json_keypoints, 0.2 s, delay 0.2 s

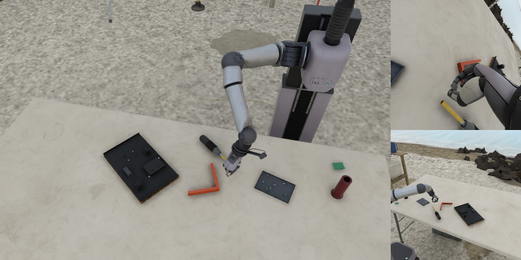R 512 -308 52, -25 11 -96, 76 -60 -26, 0, tips 15 34 90, 16 45 91, 5 37 57, -8 35 51. Base. Camera 1227 -302 1125, -64 -15 -76, -22 98 -1
{"arm": {"points": [541.3, -321.0, 167.2, 504.0, -302.1, 54.2, 519.1, -314.1, 49.0], "thumb": [15.5, 34.2, 89.8], "index": [15.8, 45.4, 90.8], "middle": [5.2, 36.7, 57.4], "ring": [-8.2, 35.0, 51.0]}, "base": [0.0, 0.0, 0.000]}

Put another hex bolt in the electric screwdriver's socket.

{"arm": {"points": [535.2, -316.3, 164.7, 500.5, -299.8, 50.6, 515.7, -311.9, 46.0], "thumb": [15.7, 35.2, 89.7], "index": [15.7, 44.2, 90.1], "middle": [5.1, 36.8, 57.7], "ring": [-8.1, 35.0, 50.3]}}
